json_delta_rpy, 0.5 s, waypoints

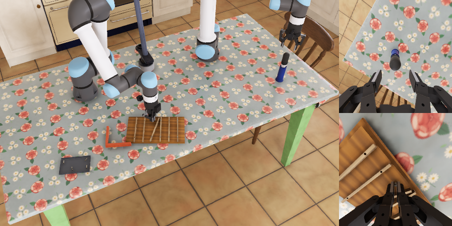R 453 -150 802, 0 0 -100, -44 90 0, 5. L 469 691 1016, 3 -4 -100, -79 -61 0, 61. Camera 1603 -565 2151, -62 28 -73, 42 91 -1

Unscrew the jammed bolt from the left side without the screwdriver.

{"right": {"position": {"x": 0.3, "y": 0.0, "z": -0.2}, "rotation": {"roll": 0.0, "pitch": -0.1, "yaw": -0.1}, "grip": 0.07}, "left": {"position": {"x": 0.0, "y": -0.1, "z": 0.0}, "rotation": {"roll": 0.1, "pitch": 0.0, "yaw": 0.0}}}
